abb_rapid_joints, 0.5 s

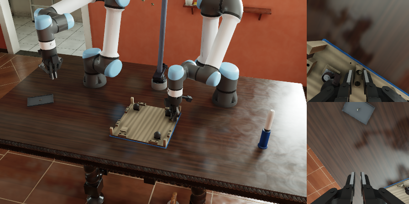R joints -23 -14 113 99 90 -83, 465 -449 276, 0 0 -100, -87 50 0, 11. L joints 20 2 138 140 90 -38, 354 167 43, -1 0 -100, 85 53 -1, 20. Camera 1724 401 1075, -80 -20 -56, -25 97 1
T_ROB_R: MoveAbsJ [-23.2,-14.2,112.9,98.7,90.0,-83.3], vmax, fine, tool0;
T_ROB_R: g_MoveTo 11.2;
T_ROB_L: MoveAbsJ [20.3,2.3,138.3,140.2,89.8,-38.0], vmax, fine, tool0;
T_ROB_L: g_MoveTo 20.1;

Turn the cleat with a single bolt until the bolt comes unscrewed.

T_ROB_L: MoveAbsJ [20.5,3.0,138.6,141.3,90.2,-26.2], vmax, fine, tool0;
